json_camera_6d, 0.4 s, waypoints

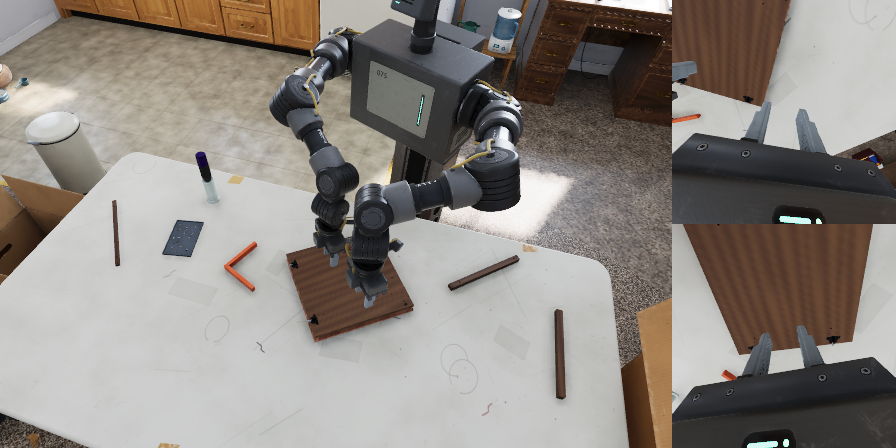R -15 93 1244, 0 65 76, 41 70 -59, 36. L 68 171 1048, -1 65 76, 42 70 -58, 36. Base. Camera 1166, 1 -65 -76
{"right": {"position": [-0.015, 0.093, 1.244], "rotation": [0.912, -0.311, 0.269, 0.411, 0.697, -0.587], "gripper": 0.036}, "left": {"position": [0.068, 0.171, 1.048], "rotation": [0.909, -0.313, 0.275, 0.417, 0.697, -0.584], "gripper": 0.036}, "base": [0.000, 0.000, 0.000]}

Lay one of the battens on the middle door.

{"right": {"position": [-0.026, 0.087, 1.250], "rotation": [0.924, -0.289, 0.250, 0.382, 0.707, -0.594], "gripper": 0.036}, "left": {"position": [0.052, 0.166, 1.052], "rotation": [0.920, -0.294, 0.260, 0.393, 0.706, -0.590], "gripper": 0.036}, "base": [0.000, 0.000, 0.204]}
